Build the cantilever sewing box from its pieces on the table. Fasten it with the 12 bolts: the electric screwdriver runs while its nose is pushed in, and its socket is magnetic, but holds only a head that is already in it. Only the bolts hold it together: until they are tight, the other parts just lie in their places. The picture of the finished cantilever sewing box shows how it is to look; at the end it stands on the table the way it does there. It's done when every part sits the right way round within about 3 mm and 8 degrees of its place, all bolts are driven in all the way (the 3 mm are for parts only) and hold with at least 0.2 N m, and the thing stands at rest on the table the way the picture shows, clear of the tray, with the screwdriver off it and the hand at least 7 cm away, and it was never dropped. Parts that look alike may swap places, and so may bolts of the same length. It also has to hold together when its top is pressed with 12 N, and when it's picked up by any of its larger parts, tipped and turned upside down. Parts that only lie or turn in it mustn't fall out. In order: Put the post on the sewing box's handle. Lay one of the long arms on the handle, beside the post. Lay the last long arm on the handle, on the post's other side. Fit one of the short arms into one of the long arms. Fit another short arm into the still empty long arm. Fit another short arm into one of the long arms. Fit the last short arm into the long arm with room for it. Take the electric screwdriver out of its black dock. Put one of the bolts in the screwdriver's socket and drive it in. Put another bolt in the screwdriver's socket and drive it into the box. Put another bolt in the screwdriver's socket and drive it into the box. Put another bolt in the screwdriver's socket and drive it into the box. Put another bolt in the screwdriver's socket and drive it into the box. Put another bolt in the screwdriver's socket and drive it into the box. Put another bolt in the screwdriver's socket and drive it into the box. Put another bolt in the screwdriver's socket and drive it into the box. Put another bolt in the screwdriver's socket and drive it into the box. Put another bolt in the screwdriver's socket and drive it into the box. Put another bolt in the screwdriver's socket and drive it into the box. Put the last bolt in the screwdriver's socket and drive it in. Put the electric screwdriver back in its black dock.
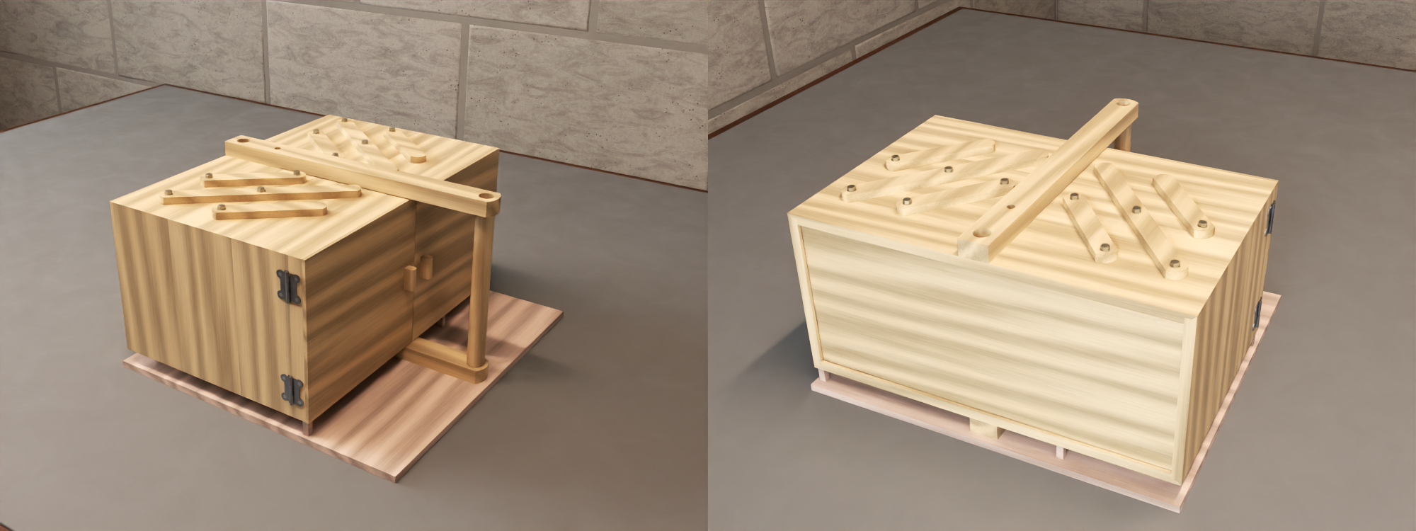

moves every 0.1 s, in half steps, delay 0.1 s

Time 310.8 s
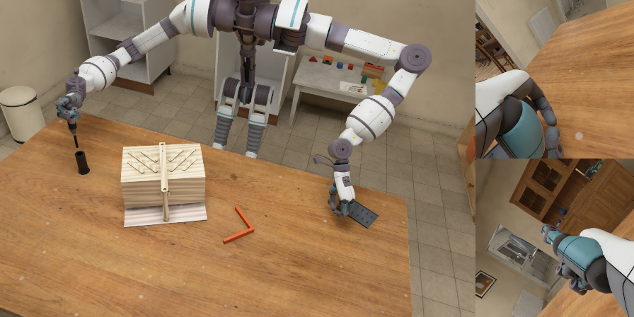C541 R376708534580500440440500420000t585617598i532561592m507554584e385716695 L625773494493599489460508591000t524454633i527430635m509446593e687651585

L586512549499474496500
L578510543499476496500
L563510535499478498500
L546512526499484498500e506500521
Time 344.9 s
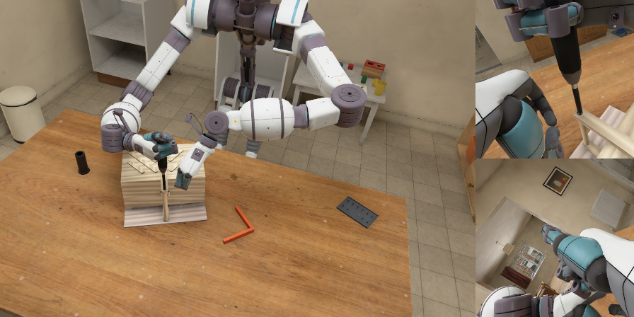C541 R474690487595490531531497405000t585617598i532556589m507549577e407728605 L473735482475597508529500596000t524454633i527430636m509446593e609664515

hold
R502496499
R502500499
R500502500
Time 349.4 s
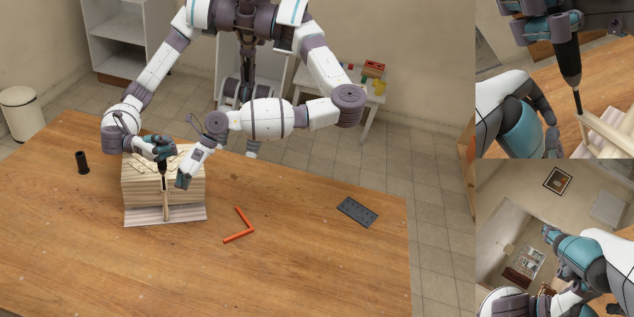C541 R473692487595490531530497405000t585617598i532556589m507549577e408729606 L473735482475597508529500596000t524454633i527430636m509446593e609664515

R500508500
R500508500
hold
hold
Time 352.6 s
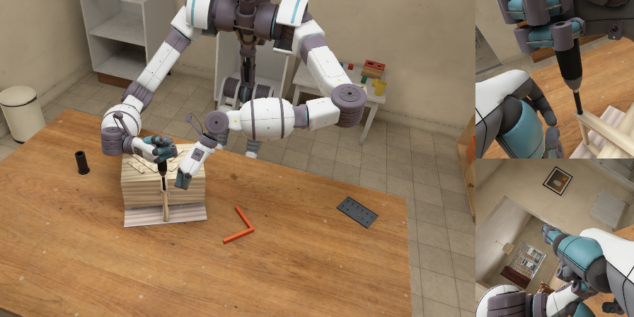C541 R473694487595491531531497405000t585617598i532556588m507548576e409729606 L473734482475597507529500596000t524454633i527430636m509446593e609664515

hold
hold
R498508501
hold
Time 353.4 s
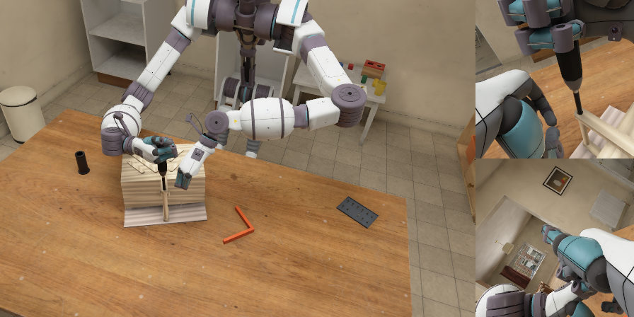C541 R473694487595491531531497405000t585617598i532556588m507548576e409729606 L473734482475597507529500596000t524454633i527430636m509446593e609664515

hold
R498508499
hold
hold
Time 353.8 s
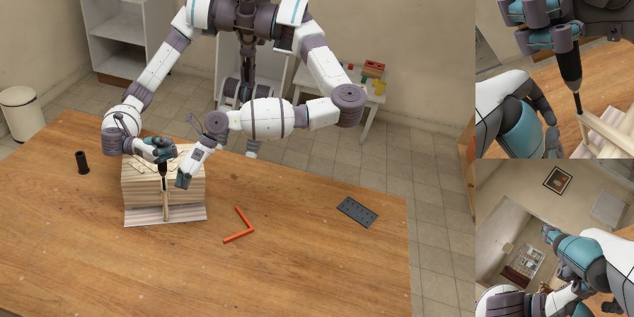C541 R473694487595491531531497405000t585617598i532556588m507548576e409729606 L473734482475597507529500596000t524454633i527430636m509446593e609664515

Ri501500496
hold
hold
hold
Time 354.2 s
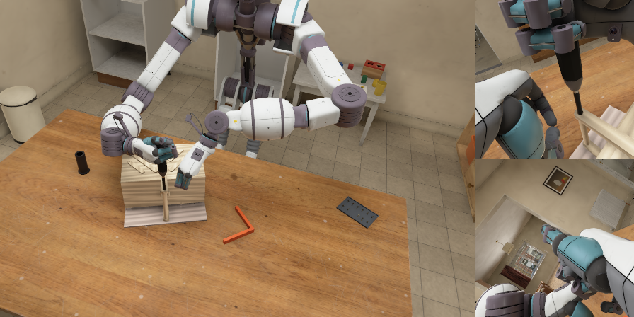C541 R473694487595491531531496405000t586616598i532555588m507548576e409729605 L473734482475597507529500596000t524454633i527430636m509446593e609664515

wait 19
L509504501500498500500
L520506502
R500508500 L542510506502494499500
L561514508501492498500
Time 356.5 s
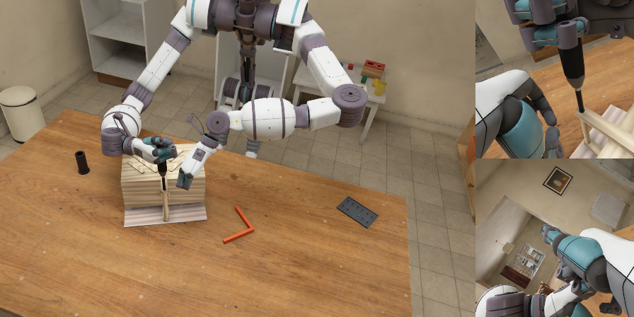C541 R473695487595491531531496405000t586616598i532555588m507548576e409729606 L475735482475597507528500596000t524454633i527430636m509446593e611664516

L581520513501490498500e564500524
L593522516501488498500
L600524518501486498500
L601526517501486496500e579502539
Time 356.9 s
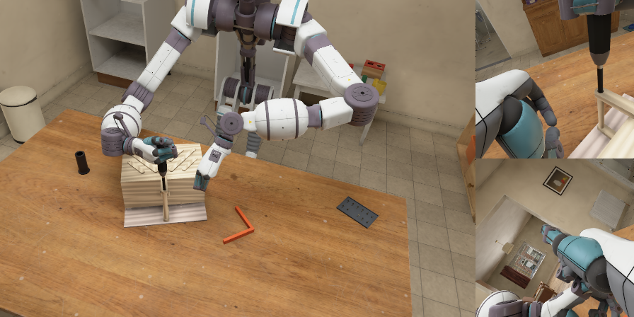C541 R473695487595492531531496405000t586616598i532555588m507548576e409729606 L491738485476597506521499598000t524454633i527430636m509446593e623665521

L601528515501486496500
R498506499 L602528513501486498500e575496546
L602530513501486498500
L600526513501488496500
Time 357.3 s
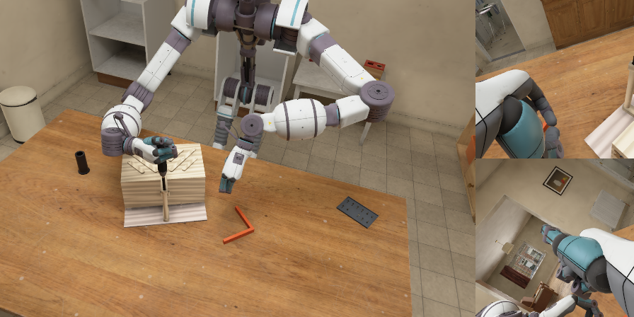C541 R473695487595492531531496405000t586616598i532555588m507548576e409729606 L512744488477597504511499599000t524454633i527430636m509446593e640666530

L600528518503488495500e568494550
L600524518501486498500
L601522517501486498500
L604522518501486496500e564486560
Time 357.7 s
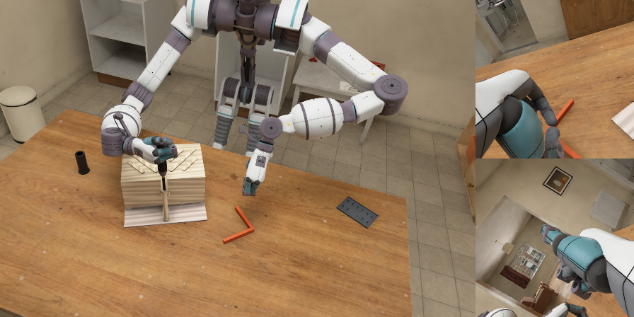C541 R473695487595492531531496405000t586616598i532555588m507548576e409729606 L533749491479598502502498600000t524454633i527430636m509446593e654665541

L601522517501486496500
L600526520501486498500
L600524518501486498500
L601526517503486495500
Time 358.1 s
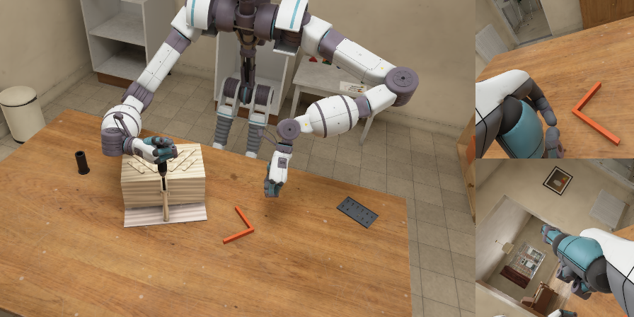C541 R473695487595492531531496405000t586616598i532555588m507548576e409729606 L554753495480598500492498600000t524454633i527430636m509446593e668662554

L599524516501486496500e543476560
L599524516501486498500
L598522514501486498500
L599526516503488495500
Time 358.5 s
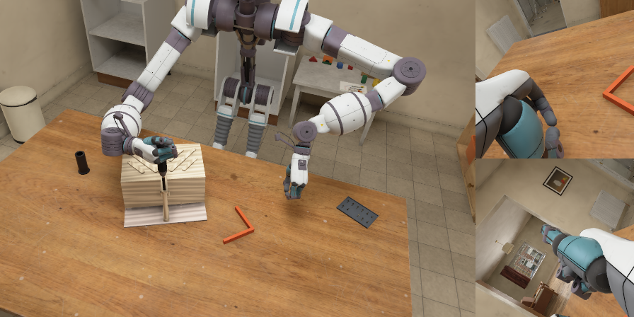C541 R473694487595492531531496405000t586616598i532555588m507548576e409729606 L575758499482598499482498598000t524454633i527430636m509446593e677657567

L600524513501486496500
R498508499 L602526511501486498500
L603528515501486498500
L601524517501486498500
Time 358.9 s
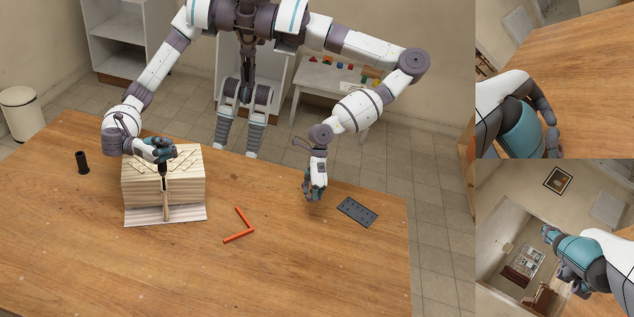C541 R473695487595492531531496405000t586616598i532555588m507548576e409729606 L596763502485599498472497596000t524454633i527430636m509446593e684653580

L600524518499486496500
L601524517501486496500
L601526517501486496500
L602526519501486498500
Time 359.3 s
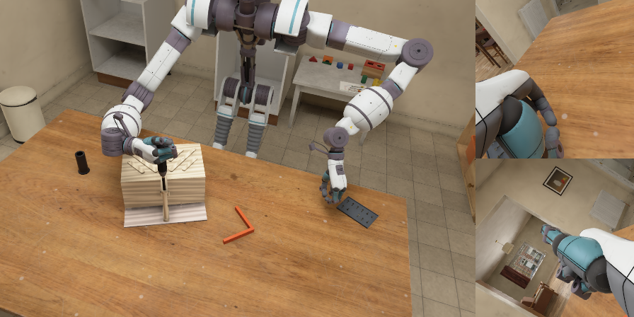C541 R473695487595492531531496405000t586616598i532555588m507548576e409729606 L617768506487599497463498593000t524454633i527430636m509446593e689648590

L600526520501486498500e513484542
R500506500 L593526517501488498500
L577526512499490498500
L558520505499492498500
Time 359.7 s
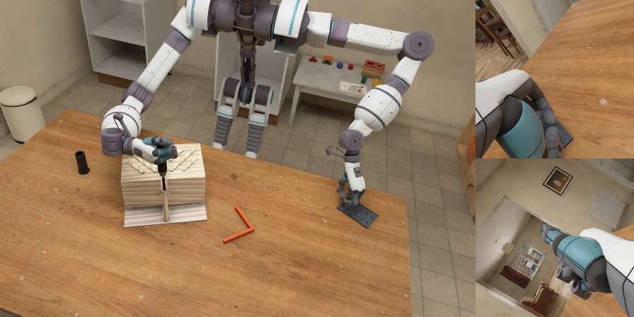C541 R474695487595492531531496405000t586616598i532555588m507548576e408730605 L638774510489599497454497589000t524454633i527430636m509446593e691644599

L534520502
L519514500499498498500
hold
hold
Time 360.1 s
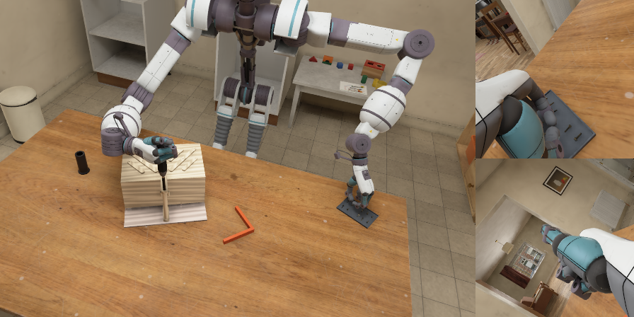C541 R473695487595492531531496405000t586616598i532555588m507548576e408730605 L647778510489599496451498587000t524454633i527430636m509446593e692643600

hold
R498508499
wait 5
L500502500
hold
hold
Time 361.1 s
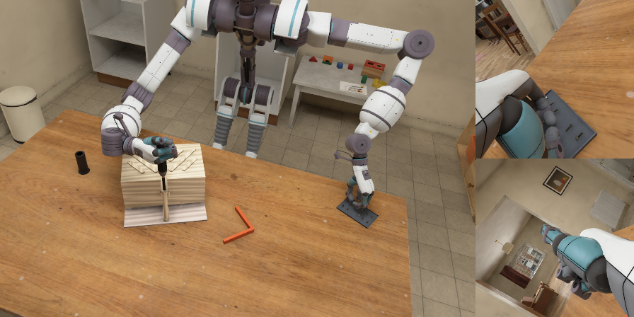C541 R473695487595492531531496405000t586616598i532555588m507548576e409730605 L647778511490599496451499587000t524454633i527430636m509446593e692643600

L499500498
L497502497502498499500
L494504494
L491510490500496500500
L490516488500494500500
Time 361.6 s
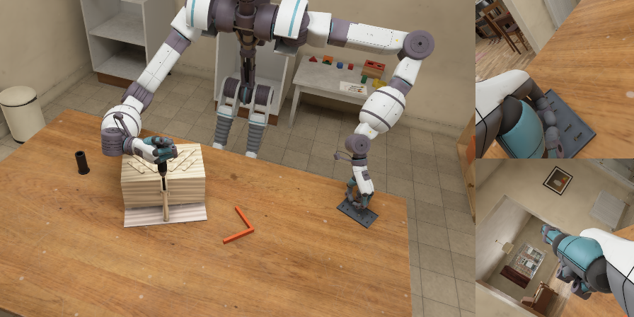C541 R473695487595492531531496405000t586616598i532555588m507548576e409730605 L646778510490599496450498587000t524454633i527430636m509446593e691644599

L490520488500494500500
L488520489500496500500
L491520490500496500500
L494518494
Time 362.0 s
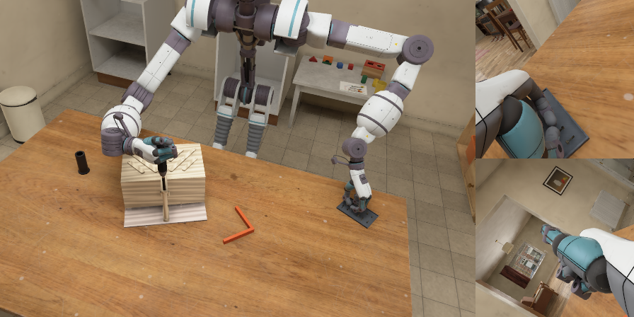C541 R473695487595492531531496405000t586616598i532555588m507548576e409730605 L644782508490599496447498585000t524454633i527430636m509446593e690647594

L497514497
L499508498
L499504498
hold
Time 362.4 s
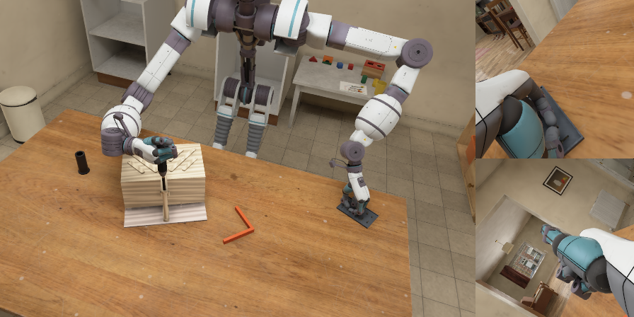C541 R473695487595492531531496405000t586616598i532555588m507548576e408730605 L644785507490599496446498584000t524454633i527430635m509446593e689649592

hold
hold
hold
hold
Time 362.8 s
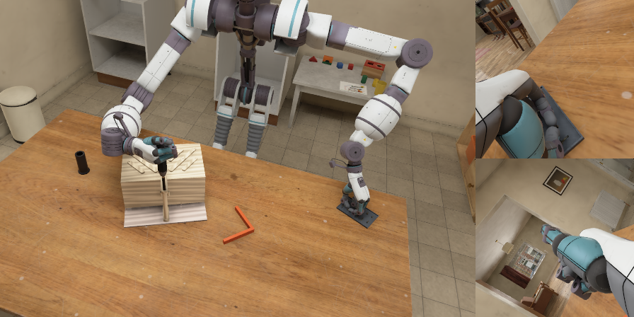C541 R473695487595492531531496405000t586616598i532555588m507548576e409730605 L644785507490599496446498584000t524454633i527430635m509446593e689649592

hold
L500504500
hold
hold
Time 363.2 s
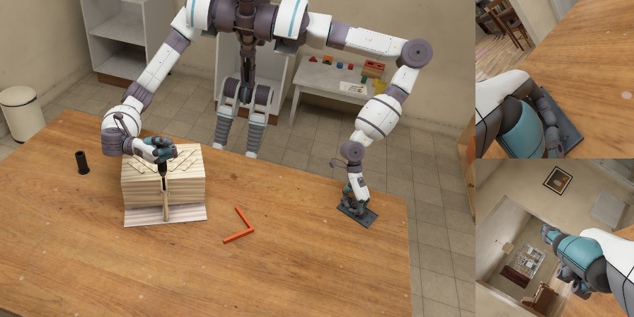C541 R473695487595492531531496405000t586616598i532555588m507548576e409730605 L644785507490599496446498584000t524454633i527430635m509446593e689649592

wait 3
Li500499501
hold
L500506500t500498500i500502500
Lt500496500i500504500
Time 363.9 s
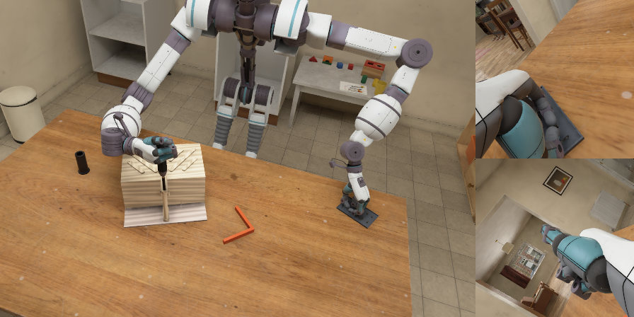C541 R473695487595492531531496405000t586616598i532555588m507548576e409730605 L644785507490599496446498584000t524454633i527430635m509446593e689649592

Lt500496500
Lt500496501i501503501
Lt500499500i500501500m500500499
Lt500498498i500503498m500500496
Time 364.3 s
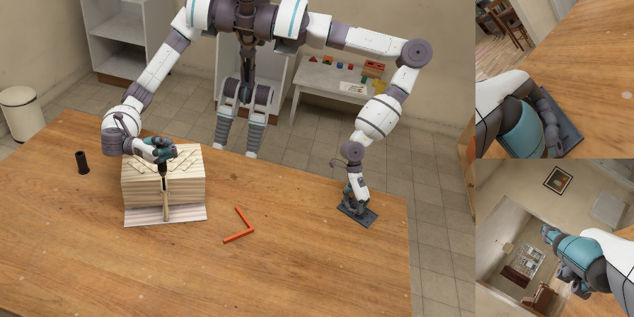C541 R473695487595492531531496405000t586616598i532555588m507548576e409730605 L644785507490599496446498584000t524450633i528433635m509446593e689649592

L499504498t500498498i500503498
L500500500i501504498m500500496
L500496500i500503499m500500496
L500490500m500500496
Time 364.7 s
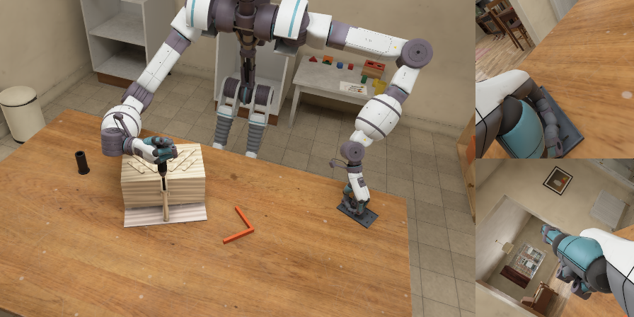C541 R473695487595492531531496405000t586616598i532555588m507548576e409730605 L644785507490599496446498584000t524450632i528434635m509446588e689649592

L500484500m500500496
L500480500t501497499m500500496
L499480498m500500496
Lm500500496
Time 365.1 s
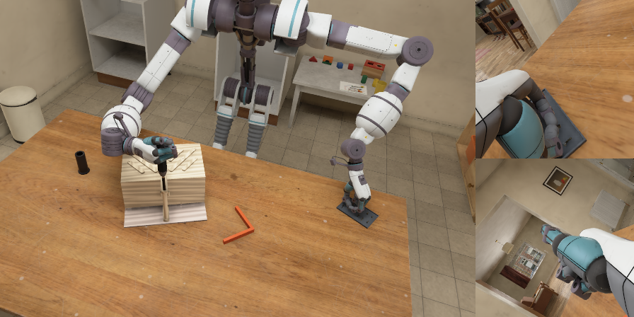C541 R473695487595492531531496405000t586616598i532555588m507548576e408730605 L644781507490599496446498584000t524450633i528434635m509446583e690647594

Lm500499497
hold
Lm500499499
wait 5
L498500499
L489498493500502500500
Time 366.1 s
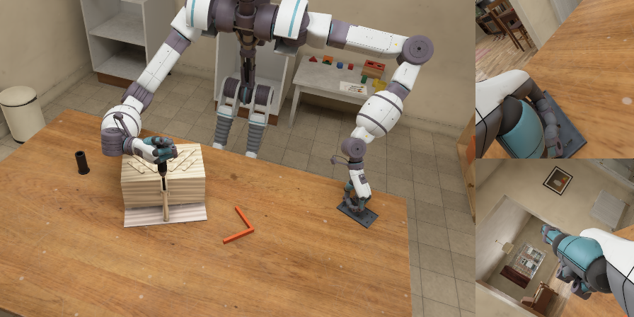C541 R473695487595492531531496405000t586616598i532555588m507548576e409730605 L644781507490599496446498584000t524450633i528434635m509444579e690647594

L476496484
L458494473499504502500
L440492462499508502500
L427486451499510502500
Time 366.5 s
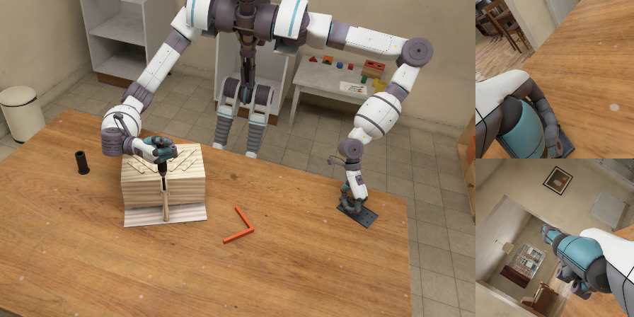C541 R473695487595492531531496405000t586616598i532555588m507548576e409730605 L637779503489599495448498586000t524450633i528434635m509444579e689648592

L416482444499512504500
L411482442497512505500e477520446
L410482440497512505500
R498506499501500498500 L411480442497512505500
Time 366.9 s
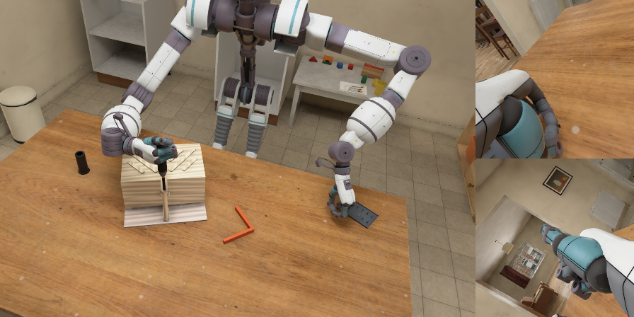C541 R473694487595492531531496405000t586616598i532555588m507548576e409730605 L620776492486599495456498590000t524450633i528434635m509444579e686653583

L414488451500510506500
L409480450498510507500
Ri500500496m500503495 L406474452499512509500
R498508499 L404472458499512509500e470510449
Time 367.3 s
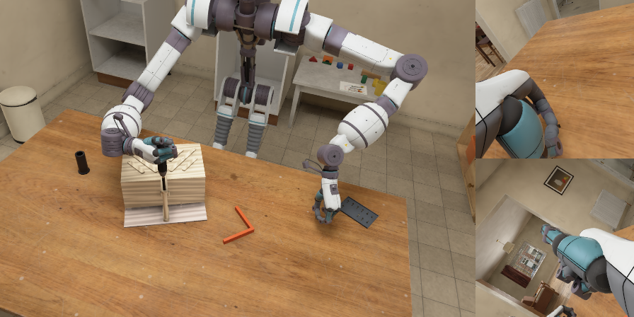C541 R473695487595492531531496405000t586616598i532555588m507547576e409729605 L602772481481598496463497593000t524450633i528434635m509444579e680657572

L405470464499510509500
L403470465499510511500
L403470465499510511500i501503498
L403472465499510511500
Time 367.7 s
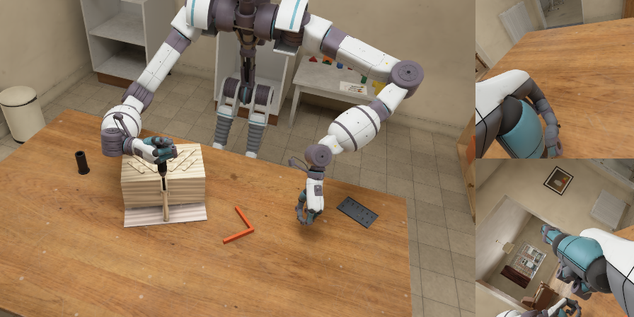C541 R473695487595492531531496405000t586616598i532554587m507547575e409729605 L581766474474596497470495595000t524450633i528434635m509444579e673660561

L407470468501512510500e463504453
L404466473502512512500
R498508501 L403462477500510515500
L403462484501510516500e465500461
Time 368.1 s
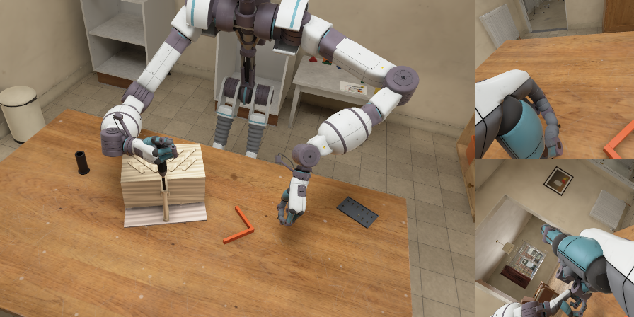C541 R473695487595491531531496405000t586616598i532554587m507547575e409729605 L561759468466594500479493597000t525450633i528434635m509444579e666661552

L404456486503510516500
L404454486503512516500
L404454488503512518500
L409448488502512520500
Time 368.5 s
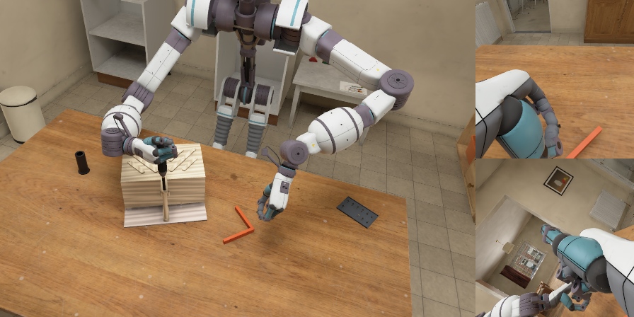C541 R473695487595492531531496405000t586616598i532554587m507547575e409729605 L541750465456590504487489599000t525450633i528434635m509444579e658661543

R498506499 L415442490503512522500e473490475
R498502499 L420436493503512524500
R499496498 L424432496504512526500
R506488500 L430432498504512528500
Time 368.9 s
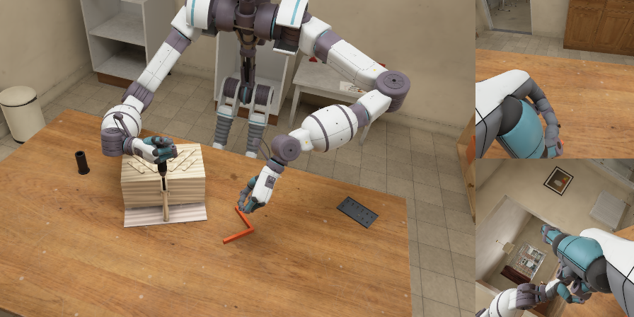C541 R473694487595491531531496405000t586616598i532554587m507547575e409729605 L523737464443582511498486599000t525450633i528434635m509444579e652660538

R515478502502498499500 L439432498505512530500e488486489
R533468505502494499500 L451432498506512534500
R554464506500490500500i500501495m500503495 L464434499505512536500
R580474509500488500500 L481440500504510539500
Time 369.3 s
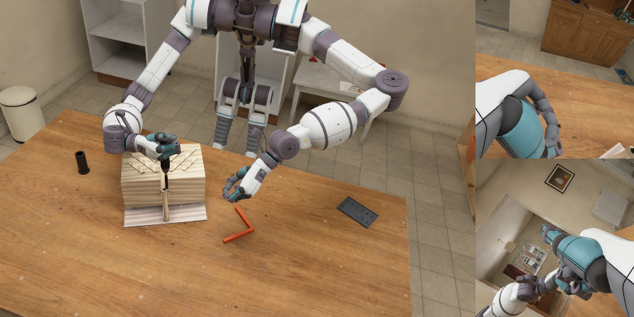C541 R478689487594490533533497406000t586616598i532554587m507547575e409728604 L510722464429567519510483598000t525450633i528434635m509444579e650658535

R595478509500486500500 L496446499503508539500
R594478507500486500500e529498466 L510456499503508537500e524516522
R588482507501486502500 L518466499502506535500i500503499
R576484508499488502500 L523478499502502533500
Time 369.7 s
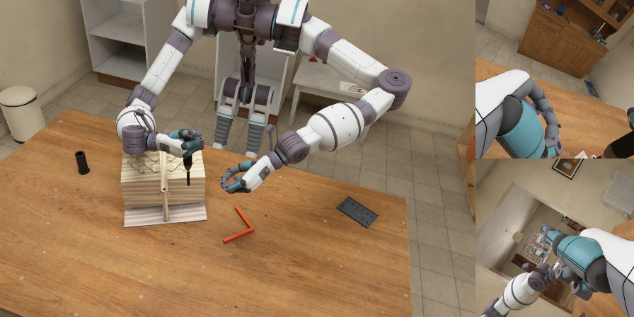C541 R496685489590489543543497410000t586616598i532554587m507547574e416728598 L508710464415547525520485597000t525450633i528434635m509444579e652658538

R567486509498490501500 L527486500502500529500
R559490507500490500500 L532496503501500525500
R556490506501490502500 L531498505501502523500
R554488504499492502500 L533502505501500523500
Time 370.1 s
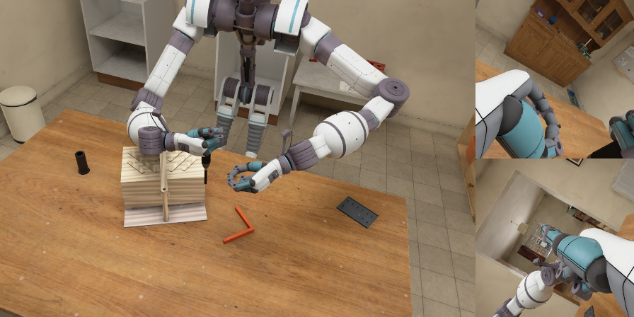C541 R509682491586489550550497413000t586616598i532554587m507547574e422728592 L513707464408531526523488596000t525450633i528435635m509444579e657671545

R554488506499492502500e520492477 L535506506500498521500
R554488506498492501500 L536510508500498521500
R554486506498492501500 L538510509498498521500
R557490508498492501500 L543518512501496523500
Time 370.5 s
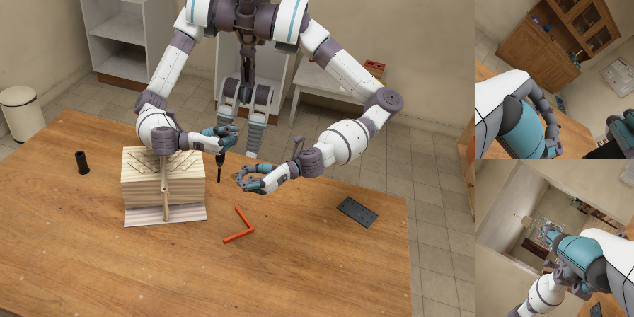C541 R520680492583490555555497416000t586616598i532554587m507547574e427727587 L520706465405517525524492597000t525450633i528435635m509444579e660685554

R557490508499492502500 L548522513501496523500
R557488508501490502500e524490476 L548524514499496523500
R559488507501490502500 L551528518499494523500
R566486505498488501500 L555536523499492523500e493582580
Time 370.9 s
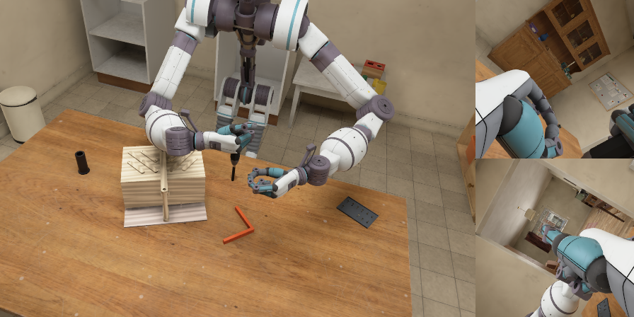C541 R532678494579490560560497420000t586616598i532554587m507547574e433726582 L530709467402503522522496598000t525450633i528435635m509444579e661701567

R573484505498488501500 L559542528499492523500
R583480506498486501500 L564550533499490525500
R590478508499486502500e555478460 L571562541497486526500e460610621
R595476509499486502500 L570566545497484526500e438620632
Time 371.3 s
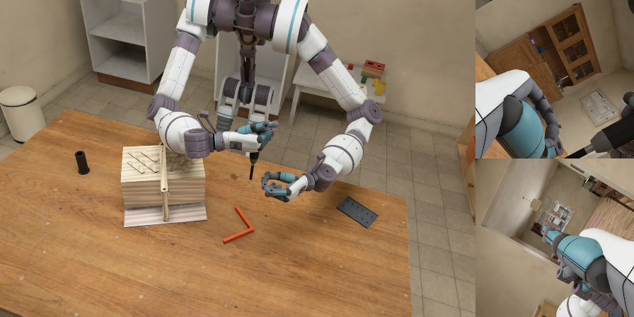C541 R547674495573490567568497426000t586616598i532554587m507547574e442724576 L542717472402488515515500599000t525450633i528435635m509444579e659717584

R591482510499486502500 L566562545499486525500e422614627
R576490510498488501500 L553550538500488521500e421592604
R559498507498492501500e531482480 L540534529499492517500t500496498e430568580
R534504502e506482486 L525518520499494511500e449544551
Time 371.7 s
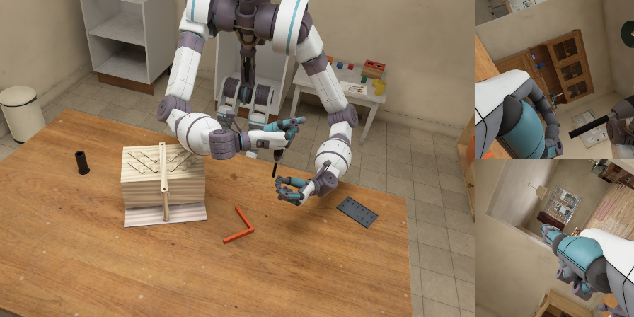C541 R565672498566490574574497433000t586616598i532554587m507547574e455719568 L555728479404473505504502600000t525450633i528436634m509444579e646739608

R515506502498498501500e490484488 L510504512e468526526
R502508501 L502498506
hold
Li500502499
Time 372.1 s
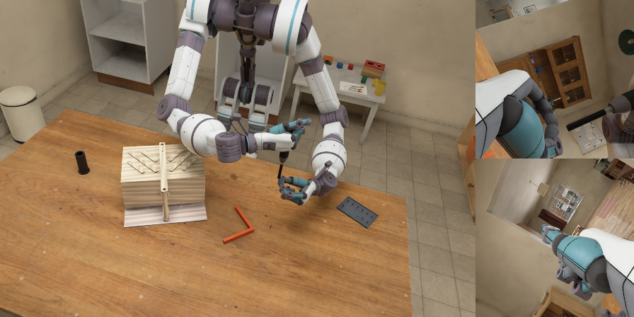C541 R568673498565490575575497434000t586616598i532554587m507547574e455717566 L557729482405470503502503600000t524449633i528435634m509444579e639745615

hold
hold
hold
hold
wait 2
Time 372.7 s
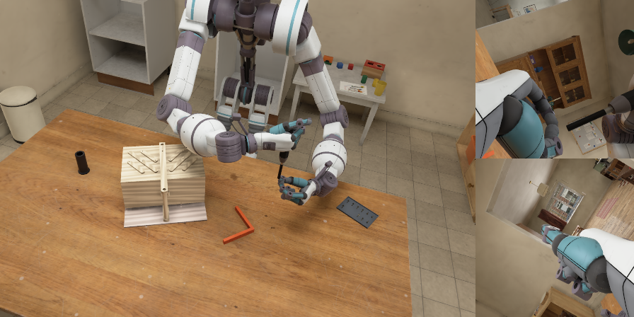C541 R568673498565490575575497434000t586616598i532554587m507547574e455717566 L557729481405470503503503600000t524449633i528435634m509444579e639745615

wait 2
R500498500
R498494501 L500502500e490506503
R496490501 L502508499499500498500
R483486507498504501500 L506512500497500490500t500499499i500501500m500501503e498500501
R464486513498508501500 L511512501497502482500t500502500i500497501m500502508e512492498
